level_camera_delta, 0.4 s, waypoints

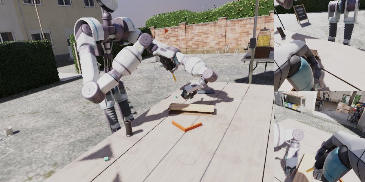R 200 245 1188, 21 93 31, 89 -5 -46, 25, tips 22 36 153, 33 80 153, 8 82 153. L 342 540 1338, -16 93 34, 96 7 27, 0, tips 24 -50 132, 28 -67 134, 9 -55 83. Base. Camera 1352, -3 31 95, 99 11 0

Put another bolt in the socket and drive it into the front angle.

R501499500500500500486t502526491i499489497m500485493 L504492506510466504501t501499499i500502499m500500500 B501499500
